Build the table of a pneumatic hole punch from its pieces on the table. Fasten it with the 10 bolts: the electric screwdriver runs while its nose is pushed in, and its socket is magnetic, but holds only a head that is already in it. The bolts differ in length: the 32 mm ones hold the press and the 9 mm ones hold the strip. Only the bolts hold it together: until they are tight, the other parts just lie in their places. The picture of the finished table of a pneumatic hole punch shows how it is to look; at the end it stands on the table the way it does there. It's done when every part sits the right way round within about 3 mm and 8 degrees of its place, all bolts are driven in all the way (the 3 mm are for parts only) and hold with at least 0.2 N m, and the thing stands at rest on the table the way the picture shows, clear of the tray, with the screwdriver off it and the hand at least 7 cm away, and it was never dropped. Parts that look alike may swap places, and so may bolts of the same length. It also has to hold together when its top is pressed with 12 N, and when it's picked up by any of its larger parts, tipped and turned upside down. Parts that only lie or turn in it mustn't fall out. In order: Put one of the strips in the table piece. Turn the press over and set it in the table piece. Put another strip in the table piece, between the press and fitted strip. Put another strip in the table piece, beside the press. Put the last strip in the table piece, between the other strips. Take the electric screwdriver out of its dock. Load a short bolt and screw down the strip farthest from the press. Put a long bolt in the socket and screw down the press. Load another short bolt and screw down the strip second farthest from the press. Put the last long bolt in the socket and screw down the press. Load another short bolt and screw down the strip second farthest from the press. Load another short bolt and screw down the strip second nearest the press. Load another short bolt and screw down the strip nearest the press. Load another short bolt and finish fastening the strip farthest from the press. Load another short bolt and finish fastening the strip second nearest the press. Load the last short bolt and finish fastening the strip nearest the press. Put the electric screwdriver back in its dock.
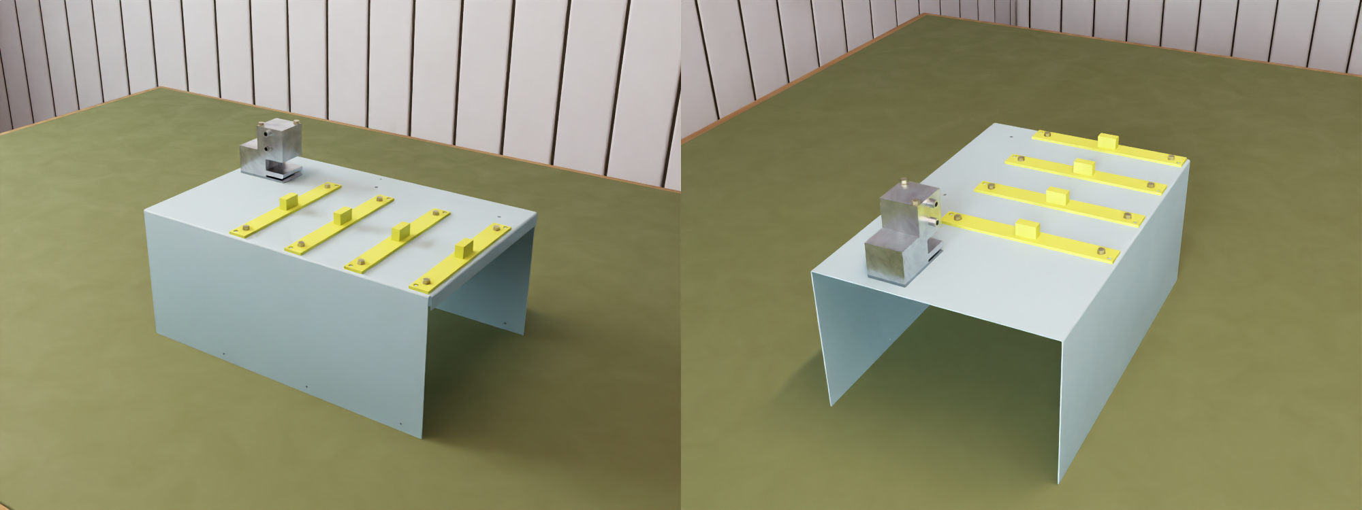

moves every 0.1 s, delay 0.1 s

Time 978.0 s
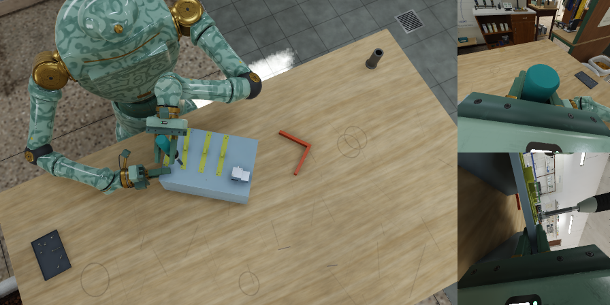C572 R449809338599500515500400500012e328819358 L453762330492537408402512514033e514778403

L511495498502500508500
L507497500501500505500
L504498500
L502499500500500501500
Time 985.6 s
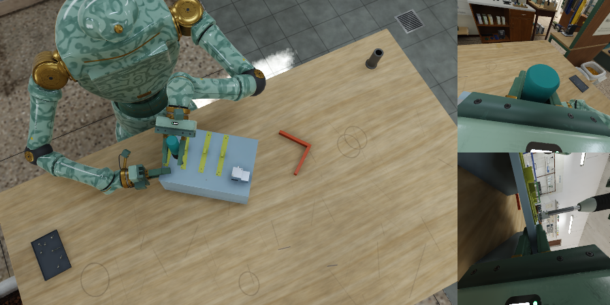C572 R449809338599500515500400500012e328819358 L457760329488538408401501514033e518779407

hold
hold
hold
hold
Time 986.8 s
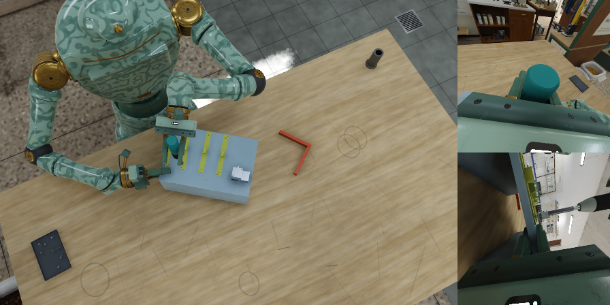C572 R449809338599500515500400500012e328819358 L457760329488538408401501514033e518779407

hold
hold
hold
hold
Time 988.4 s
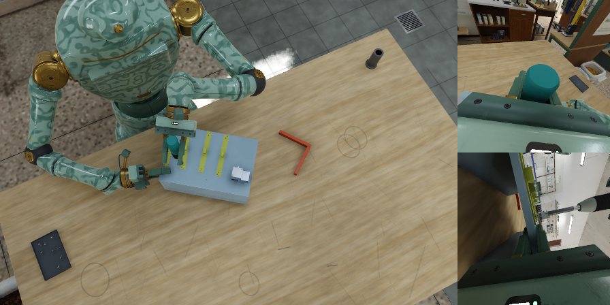C572 R449809338599500515500400500012e328819358 L457760329488538408401501514033e518779407

R500503500 L500496501
R501502500 L500493500
L500488500
L499483500
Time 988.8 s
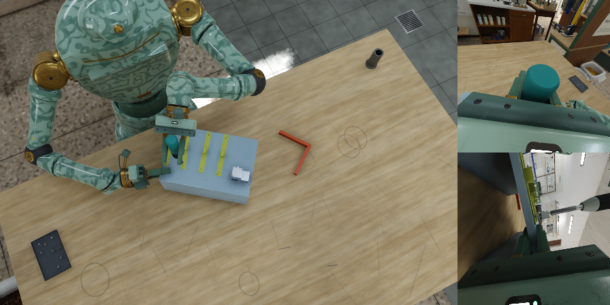C572 R449809338599500515500400500012e328818358 L457758329488538408401501514033e518778406

L499477501
L499475501
L500474501
L500475500
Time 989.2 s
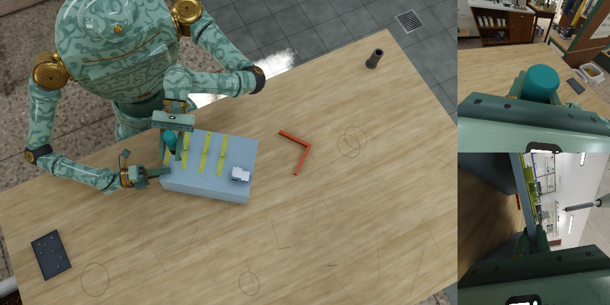C572 R449809338599500515500400500012e328818358 L457749329488538409401501514033e517771404

L500478501
L500482501
L500487501
L500492500
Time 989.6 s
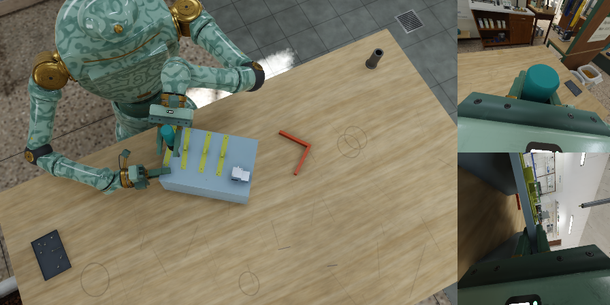C572 R449809338599500515500400500012e328818358 L457740329488538408401501514033e516764403

hold
hold
hold
L501499501
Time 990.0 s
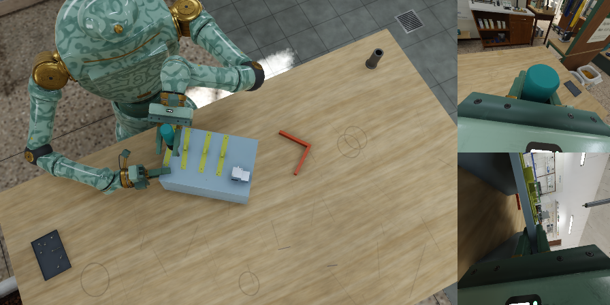C572 R449809338599500515500400500012e328818358 L457739329488538408401501514033e515763403

hold
hold
hold
hold
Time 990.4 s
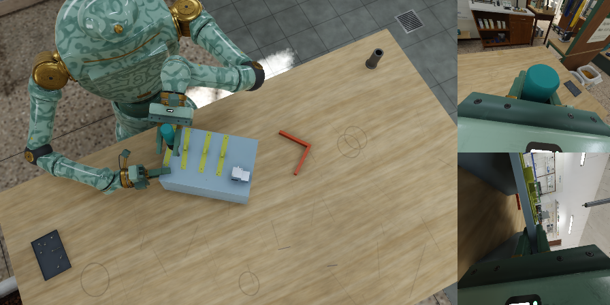C572 R449809338599500515500400500012e328818358 L457739329488538408401501514033e516763403

hold
hold
hold
hold
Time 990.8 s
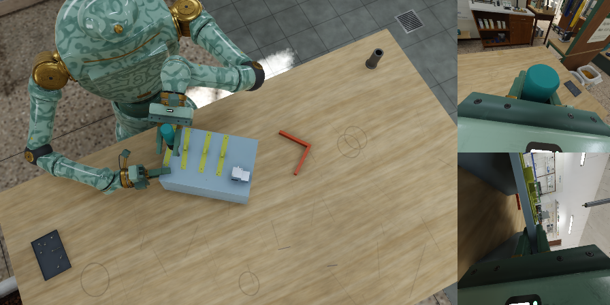C572 R449809338599500515500400500012e328818358 L457739329488538408401501514033e516763403

hold
R501502499500499500500
R501502497500497500500
R502503494500496500500
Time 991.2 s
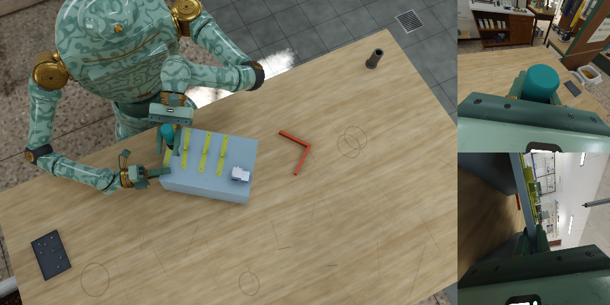C572 R449809338599500516500400500012e329819358 L457739330488538408401501514033e516763403

R503503490500495501500
R503503488500494501500
R504503487500494501500
R504503487500494501500
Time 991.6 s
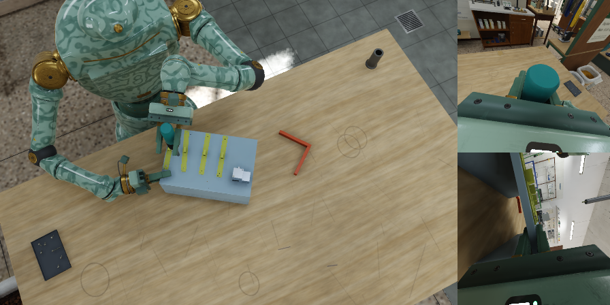C572 R449809335597500524500400500012e332819356 L457739330488538408401501514033e516763403

R505503487500494501500
R505503487500495501500
R505503487500495500500
R505503487500494500500
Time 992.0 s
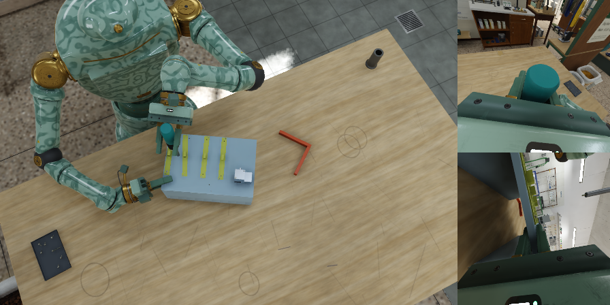C572 R451809330594500533500400500012e338817353 L457739330488538408401501514033e516763403

R505503487500494501500
R506503488500494501500e521497494
R507503488500494500500
R508503489500494501500e524496494
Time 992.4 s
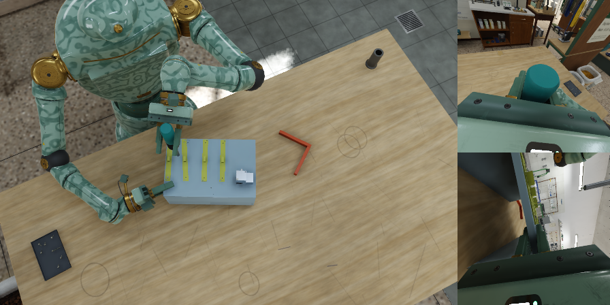C572 R452809326591500542499400500012e346815350 L457739330488538408401501514033e516763403

R507503490500495501500
R506503491500496501500
R505503494500497501500e517497499
R504503495500498501500
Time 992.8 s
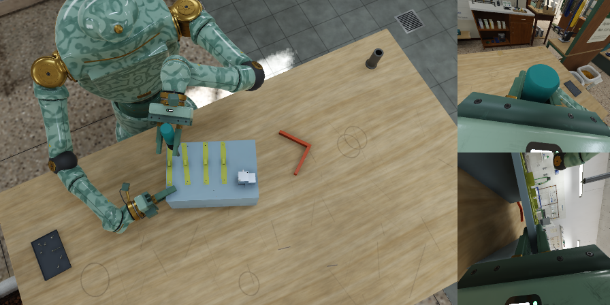C572 R454809322587500548500400500012e354813347 L457739330488538408401501514033e516763403

hold
hold
R503503499500500500500
hold
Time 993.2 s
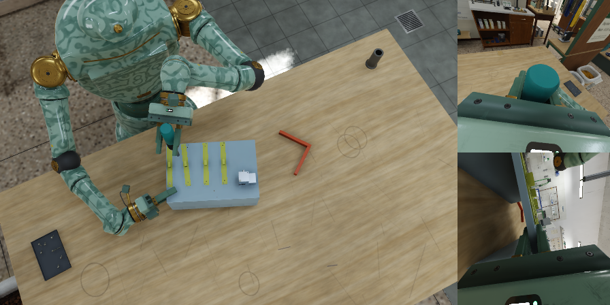C572 R454809321587500550500400500012e357813347 L457739330488538408401501514033e516763403

hold
hold
hold
hold
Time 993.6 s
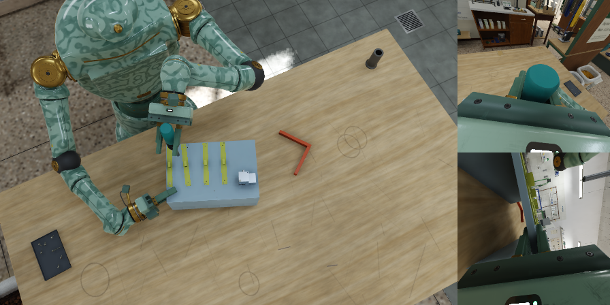C572 R454809321587500550500400500012e357813347 L457739330488538408401501514033e516763403

hold
hold
hold
hold
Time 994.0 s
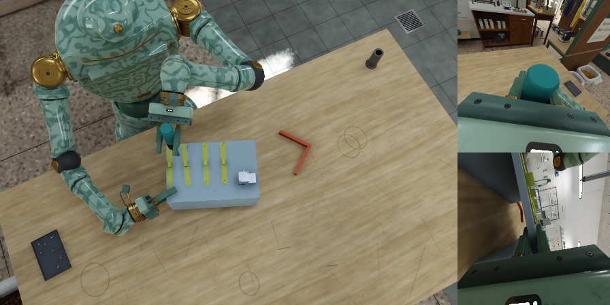C572 R454809321587500550499400500012e357813347 L457739330488538408401501514033e516763403

hold
hold
hold
hold
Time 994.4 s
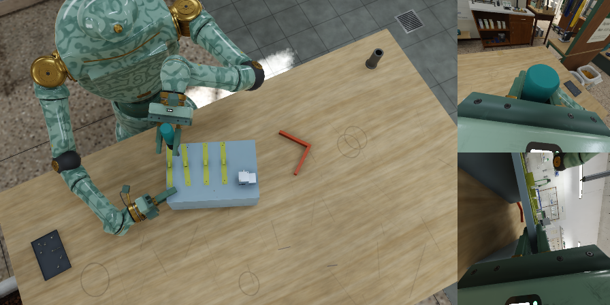C572 R454809321587500550499400500012e357813347 L457739330488538408401501514033e516763403

hold
hold
hold
hold
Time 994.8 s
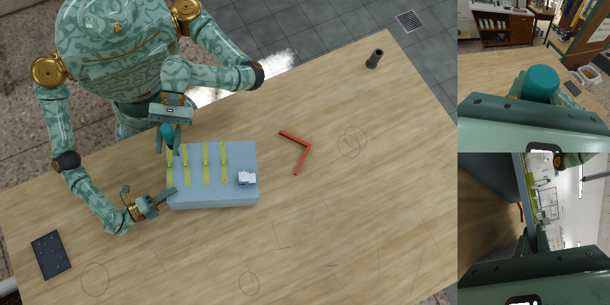C572 R454809321587500550499400500012e357813347 L457739330488538408401501514033e516763403

hold
R503503499
hold
hold
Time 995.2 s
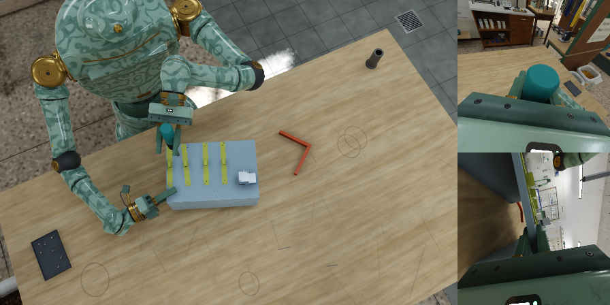C572 R454809321587500550499400500012e357813347 L457739330488538408401501514033e516763403

hold
hold
hold
hold
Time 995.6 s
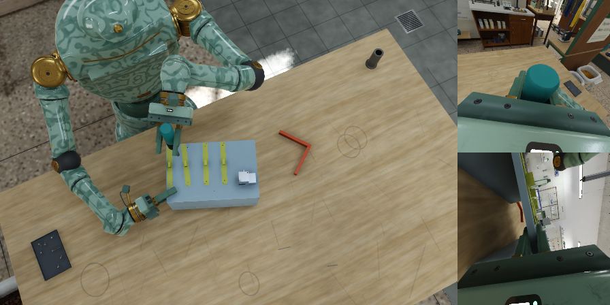C572 R454809321587500550499400500012e357813347 L457739330488538408401501514033e516763403

hold
hold
hold
hold
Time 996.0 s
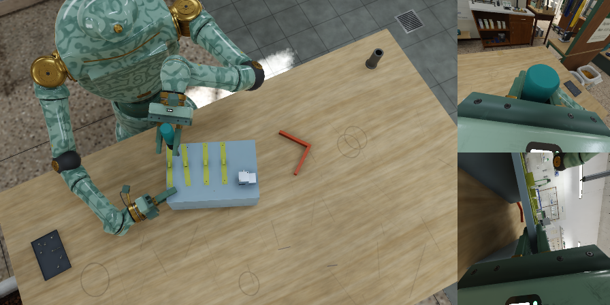C572 R454809321587500550499400500012e357813347 L457739330488538408401501514033e516763403

hold
hold
hold
hold
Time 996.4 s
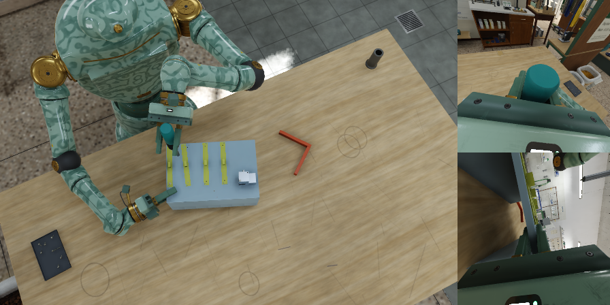C572 R454809321587500550499400500012e357813347 L457739330488538408401501514033e516763403

hold
hold
hold
hold
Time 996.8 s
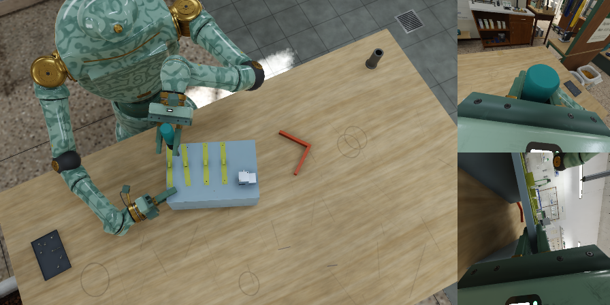C572 R454809321587500550499400500012e357813347 L457739330488538408401501514033e516763403

hold
hold
hold
hold
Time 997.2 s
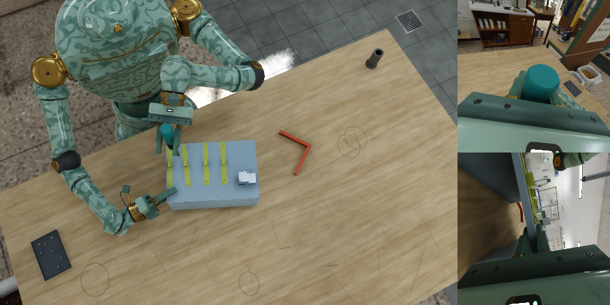C572 R454809321587500550499400500012e357813347 L457739330488538408401501514033e516763403

hold
R502502500e504502502
R501502501500500501518
hold
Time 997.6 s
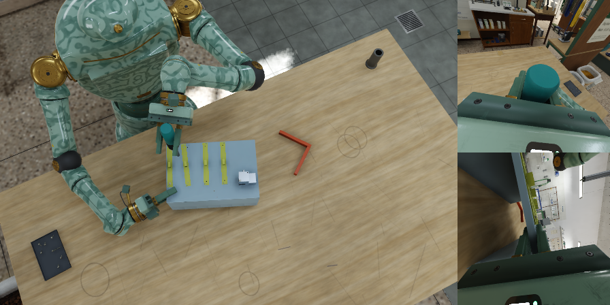C572 R454810321587500550500400500017e358813348 L457739329488538408401501514033e516763403

hold
hold
hold
hold
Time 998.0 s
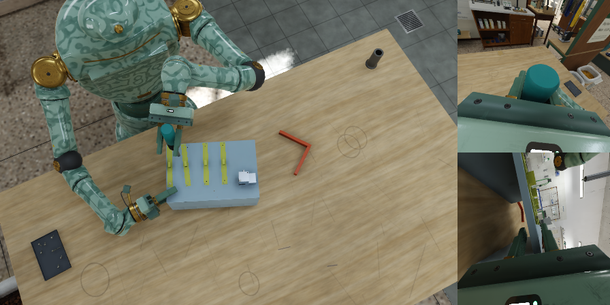C572 R455810321587500550500400500030e358813348 L457739329488538408401501514033e516763403

hold
hold
hold
R499500501e502504502
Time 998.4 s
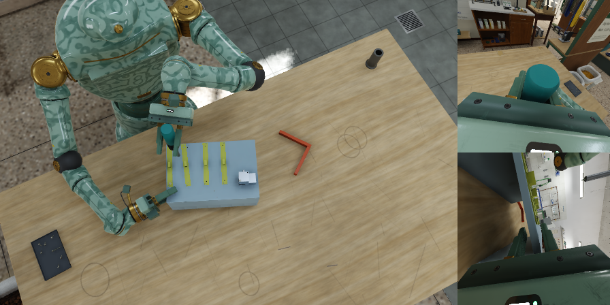C572 R455810321587500550500400500030e358813348 L457739329488538408401501514033e516763403

R497500501
R496500502e500505504
R494499502
R490499502
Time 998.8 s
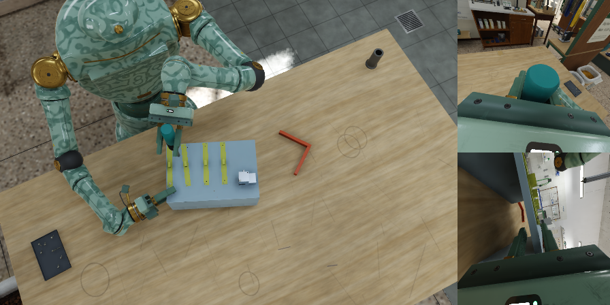C572 R453810322587500550500400500030e358815349 L457739329488538408401501514033e516763403

R487500502
R483500502
R479498502
R479498501
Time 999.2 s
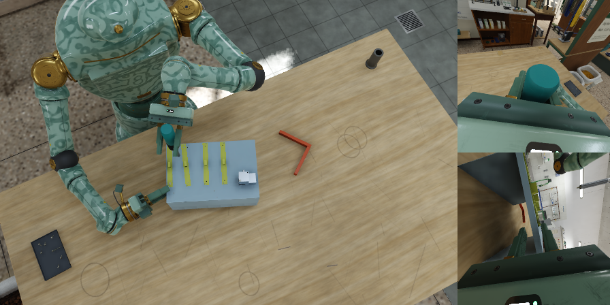C572 R447810322587501550500400500030e353816350 L457739329488538408401501514033e516763403

R482499501
R488499501
R493499501
R497499501
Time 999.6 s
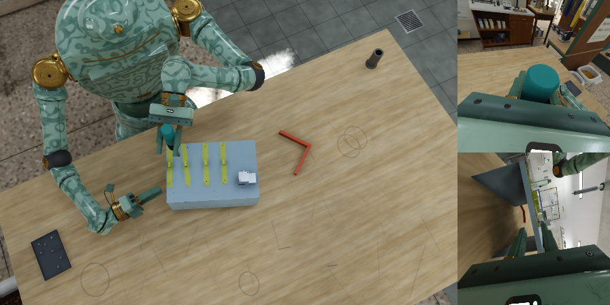C572 R440810322587500550500400500030e347817351 L457739329488538408401501514033e516763403

hold
R499499500
hold
hold
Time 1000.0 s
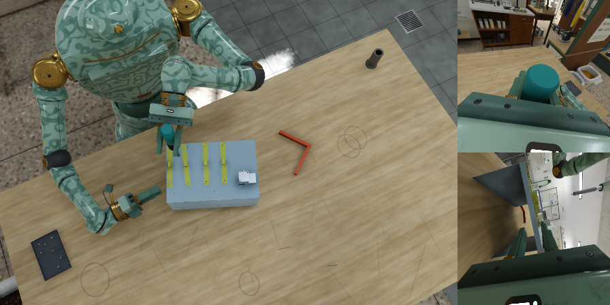C572 R440810322587500550500400500030e346817351 L457739329488538408401501514033e516763403

R500499501
hold
hold
hold
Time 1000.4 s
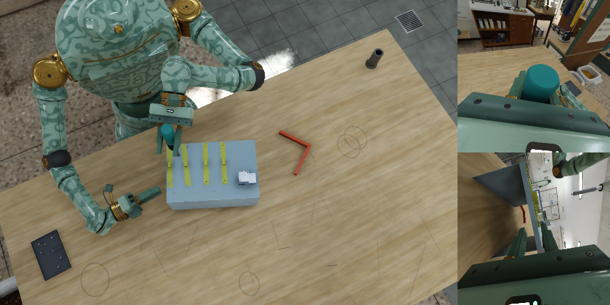C572 R440810322587500550500400500030e346817351 L457739329488538408401501514033e516763403

hold
hold
hold
hold
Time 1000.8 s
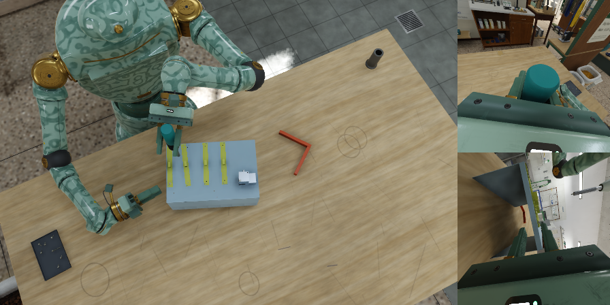C572 R440810322587500550500400500030e346817351 L457739329488538408401501514033e516763403

hold
hold
hold
hold
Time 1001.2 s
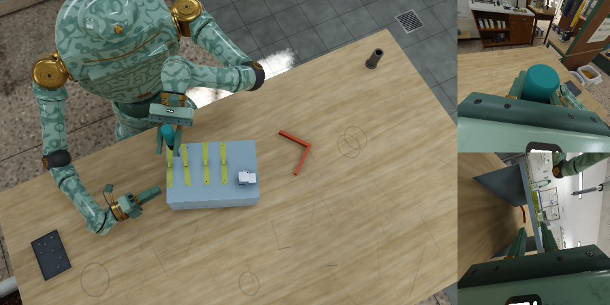C572 R440810322587500550500400500030e346817351 L457739329488538408401501514033e516763403

hold
hold
hold
hold
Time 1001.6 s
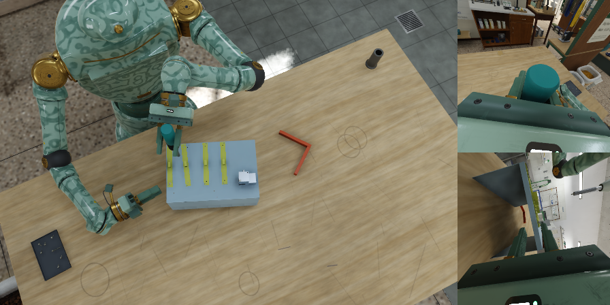C572 R440810322587500550500400500030e346817351 L457739329488538408401501514033e516763403

hold
hold
hold
hold
